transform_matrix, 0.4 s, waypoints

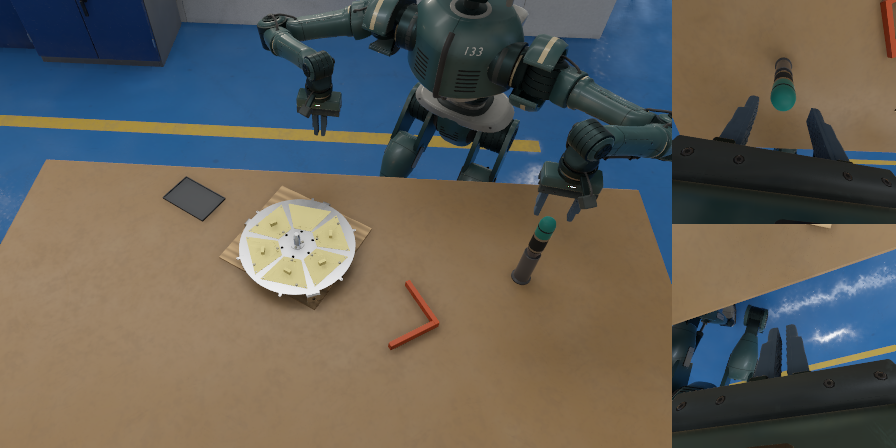R 346 -239 141, 1 0 -100, 42 -91 0, 8. L 381 395 265, 0 0 -100, 34 -94 0, 58. Base. Camera 1242 414 1173, -50 -34 -80, -56 83 0
right matrix: 0.906 0.422 0.010 0.346 0.422 -0.906 0.003 -0.239 0.011 0.001 -1.000 0.141; gripper: 0.008
left matrix: 0.940 0.340 0.004 0.381 0.340 -0.940 -0.002 0.395 0.003 0.004 -1.000 0.265; gripper: 0.058
base: 0.000 0.000 0.000

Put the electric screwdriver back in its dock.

right matrix: 0.906 0.423 0.010 0.346 0.423 -0.906 0.003 -0.239 0.011 0.002 -1.000 0.141; gripper: 0.009
left matrix: 0.940 0.340 0.002 0.381 0.340 -0.940 -0.002 0.395 0.002 0.002 -1.000 0.270
